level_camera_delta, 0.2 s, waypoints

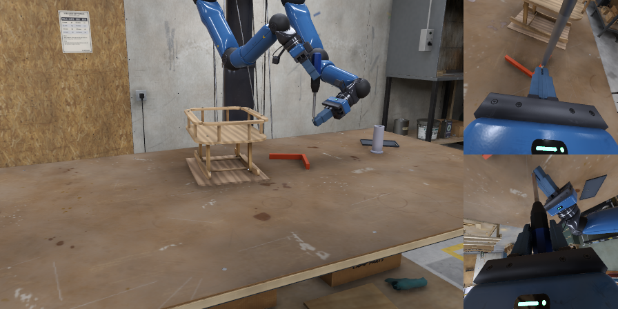R 301 100 1444, 59 79 -17, 28 0 96, 36. L 317 270 1450, -79 51 -34, -42 -4 91, 2. Base. Camera 406, 0 26 96, 100 0 0

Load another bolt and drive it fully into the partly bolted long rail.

R499499500500500500464 L500498500500500500498 B500500500
